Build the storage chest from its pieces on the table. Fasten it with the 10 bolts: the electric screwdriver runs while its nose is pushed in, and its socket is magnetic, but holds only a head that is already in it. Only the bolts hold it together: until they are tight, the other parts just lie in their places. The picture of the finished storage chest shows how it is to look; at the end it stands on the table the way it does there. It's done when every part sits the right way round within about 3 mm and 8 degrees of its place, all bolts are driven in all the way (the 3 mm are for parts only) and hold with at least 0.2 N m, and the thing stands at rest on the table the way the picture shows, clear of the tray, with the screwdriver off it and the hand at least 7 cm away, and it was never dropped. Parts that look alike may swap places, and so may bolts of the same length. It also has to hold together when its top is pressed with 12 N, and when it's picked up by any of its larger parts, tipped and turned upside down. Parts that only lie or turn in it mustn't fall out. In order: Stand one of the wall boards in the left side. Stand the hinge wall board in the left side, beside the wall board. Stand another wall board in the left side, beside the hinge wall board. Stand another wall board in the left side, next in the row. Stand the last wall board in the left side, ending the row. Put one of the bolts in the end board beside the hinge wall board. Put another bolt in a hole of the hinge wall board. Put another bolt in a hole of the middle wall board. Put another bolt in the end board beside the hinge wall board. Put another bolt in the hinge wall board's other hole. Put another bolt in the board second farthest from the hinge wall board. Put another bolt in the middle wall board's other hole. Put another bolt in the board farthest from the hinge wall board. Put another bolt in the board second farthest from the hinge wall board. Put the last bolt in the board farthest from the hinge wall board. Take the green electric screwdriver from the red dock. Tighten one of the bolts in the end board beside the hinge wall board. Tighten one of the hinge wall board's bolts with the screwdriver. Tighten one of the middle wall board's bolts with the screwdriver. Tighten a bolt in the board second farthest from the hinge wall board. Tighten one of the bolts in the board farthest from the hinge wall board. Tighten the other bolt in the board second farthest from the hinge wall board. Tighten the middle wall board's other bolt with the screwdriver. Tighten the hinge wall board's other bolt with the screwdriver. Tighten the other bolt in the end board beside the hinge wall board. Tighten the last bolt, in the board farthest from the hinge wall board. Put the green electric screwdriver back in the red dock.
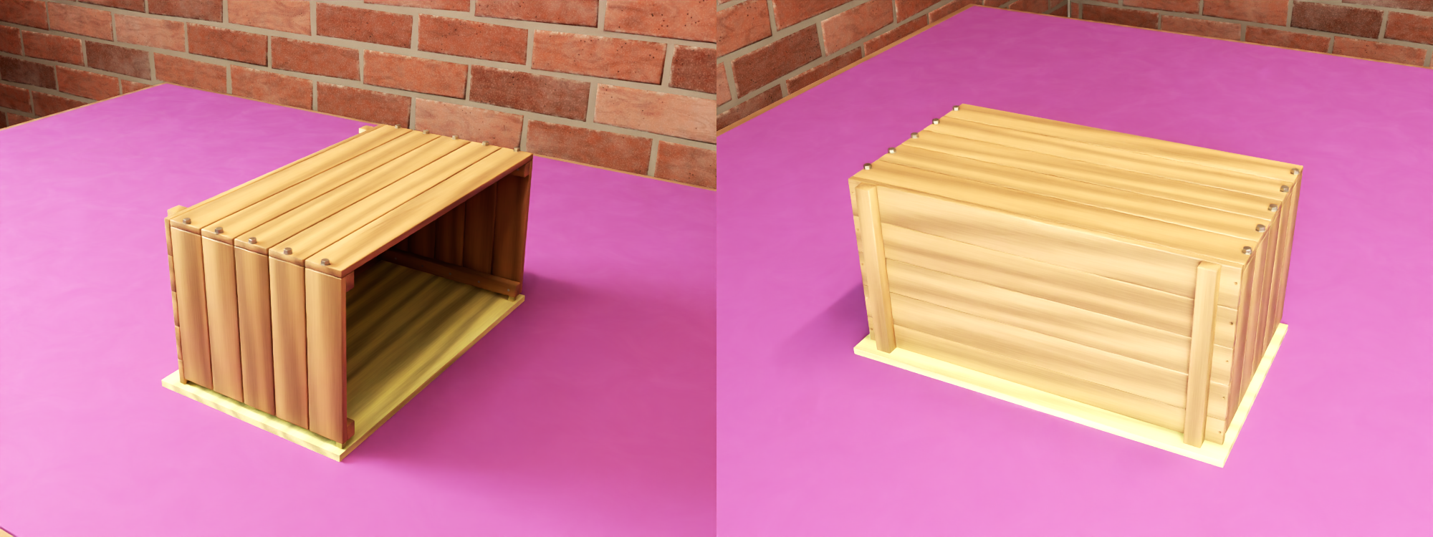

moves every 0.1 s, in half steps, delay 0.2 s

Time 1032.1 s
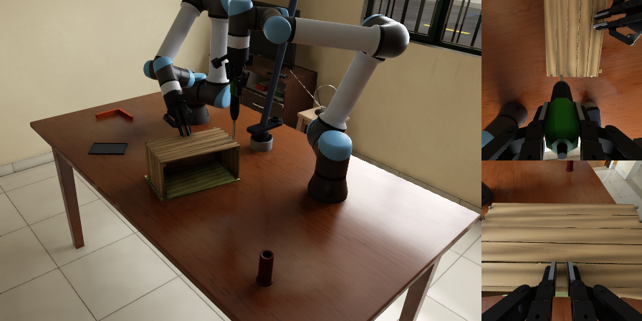C529 R454676607536570439414500449014 L499632605499600499449500586033

L501506502
hold
hold
L503506501
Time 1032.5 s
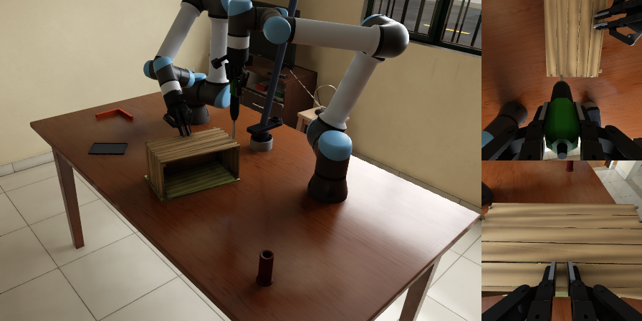C529 R454676607536570439414500449014 L499632605499600499449500586033

hold
hold
L500506500
L500508500
